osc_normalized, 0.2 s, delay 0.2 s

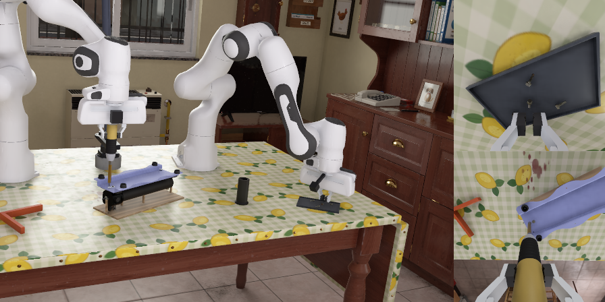R 459 -119 256, -1 -1 -100, -1 100 -1, 31. L 558 631 30, -2 4 -100, -89 -46 0, 9. Camera 2086 -572 699, -85 44 -27, 44 89 9

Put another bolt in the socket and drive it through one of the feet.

[0.004, 0.003, -0.008, 0.000, 0.000, 0.000, 1.00, 0.000, 0.000, 0.000, 0.000, 0.000, 0.000, 0.77]
